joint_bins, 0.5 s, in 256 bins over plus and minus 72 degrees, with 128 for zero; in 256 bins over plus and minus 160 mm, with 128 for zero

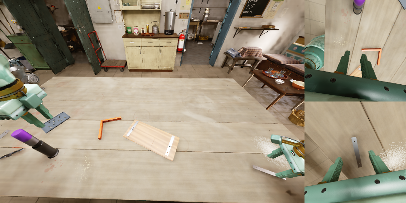R joints 86 101 -100 115 -120 80 -78, 309 -512 851, 0 0 -100, 94 -33 0, 65. L joints 116 84 -94 120 -125 124 -96, 381 401 1033, 0 -1 -100, 100 1 0, 28. Torso joints 293. Base. Camera 167 2 1334, 73 2 -68, 2 -100 0

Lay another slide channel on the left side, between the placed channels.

123 129 121 113 137 112 118 69 128 128 128 128 128 128 128 64 128 128 128 128
